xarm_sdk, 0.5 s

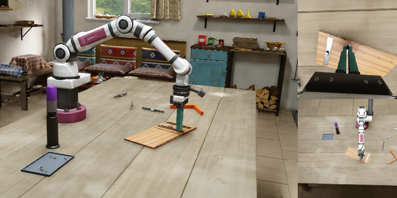R 508 -6 785, 1 1 -100, -12 -99 -1, 5. Camera 752 -1339 1242, -26 93 -25, 96 28 4
arm.set_servo_cartesian([507.9, -5.5, 784.6, -179.4, -0.3, -6.7])
arm.set_gripper_position(49)

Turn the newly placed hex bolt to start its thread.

arm.set_servo_cartesian([508.0, -5.5, 785.0, -179.4, -0.3, -6.7])
arm.set_gripper_position(0)
